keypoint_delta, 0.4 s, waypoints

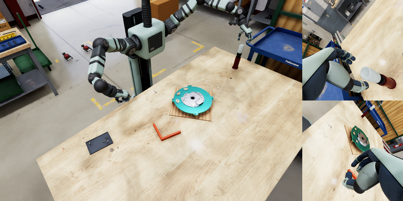R -215 788 757, 0 100 0, 91 0 41, 7, tips 14 25 91, 15 54 92, 6 36 62, -8 34 55. L 635 735 1278, -2 100 -5, -66 3 76, 58, tips 13 -4 105, 20 -74 105, 5 -75 105, -8 -34 55. Base. Camera 983, -5 72 69, 100 7 0

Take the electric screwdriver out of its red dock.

R500500500t500500500i500501500m500500499r500500500 L500514500499499506505500499t500499500i500500500m500500500r500500500 B500500500
